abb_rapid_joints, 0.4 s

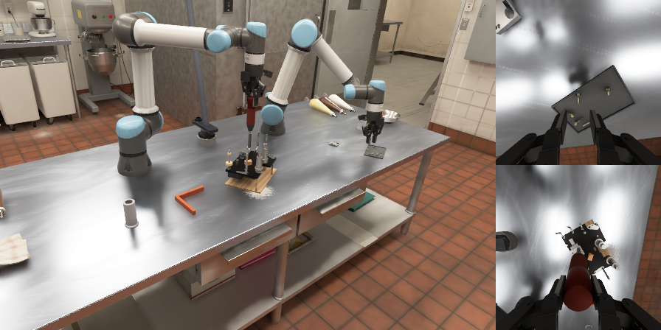R joints 38 1 90 90 90 -52, 370 -7 342, -1 -1 -100, 100 1 -1, 37. L joints -43 16 116 137 84 -53, 555 662 75, 13 -3 -99, 18 98 -1, 34. Camera 1461 -911 775, -68 56 -46, 62 79 4
T_ROB_R: MoveAbsJ [38.2,1.0,89.7,90.3,90.2,-52.4], vmax, fine, tool0;
T_ROB_R: g_MoveTo 36.6;
T_ROB_L: MoveAbsJ [-43.2,16.5,116.3,137.4,83.6,-53.2], vmax, fine, tool0;
T_ROB_L: g_MoveTo 34.0;

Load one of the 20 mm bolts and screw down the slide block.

T_ROB_R: MoveAbsJ [38.2,1.1,90.6,91.3,90.2,-52.3], vmax, fine, tool0;
T_ROB_R: g_MoveTo 0.4;
